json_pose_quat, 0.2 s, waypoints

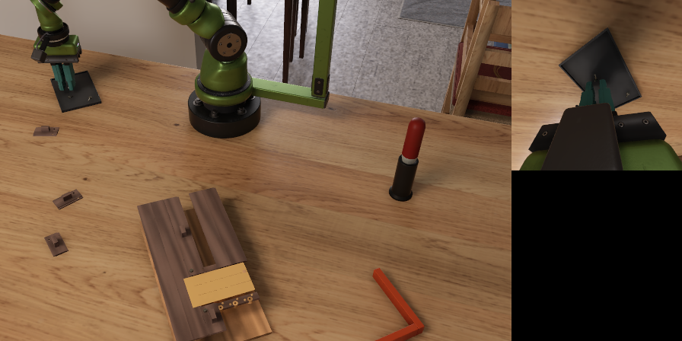R 25 -403 26, 0 0 -100, -32 95 0, 12. Camera 1050 395 856, -70 -21 -68, -29 96 1
{"arm": {"position": [0.025, -0.403, 0.026], "rotation": [0.000, 0.162, -0.987, -0.001], "gripper": 0.012}}

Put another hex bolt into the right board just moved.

{"arm": {"position": [0.025, -0.403, 0.021], "rotation": [0.000, 0.163, -0.987, -0.001]}}
